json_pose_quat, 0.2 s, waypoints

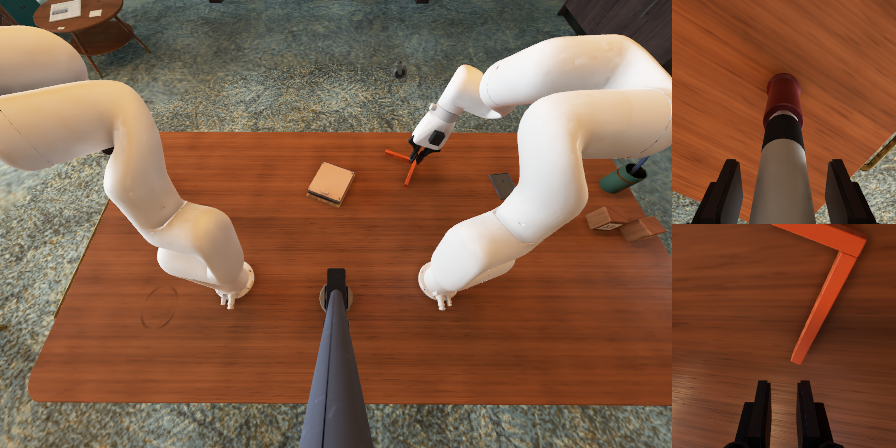R 474 -285 121, -22 27 -94, -13 -96 -24, 16. L 437 674 198, 0 0 -100, -53 85 0, 52. Camera -100 0 786, 42 0 -91, 0 -100 0
{"right": {"position": [0.474, -0.285, 0.121], "rotation": [0.129, -0.983, 0.050, 0.118], "gripper": 0.016}, "left": {"position": [0.437, 0.674, 0.198], "rotation": [0.001, -0.277, 0.961, 0.000], "gripper": 0.052}}

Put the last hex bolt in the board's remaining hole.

{"right": {"position": [0.482, -0.325, 0.119], "rotation": [0.164, -0.975, -0.091, 0.116]}, "left": {"gripper": 0.051}}
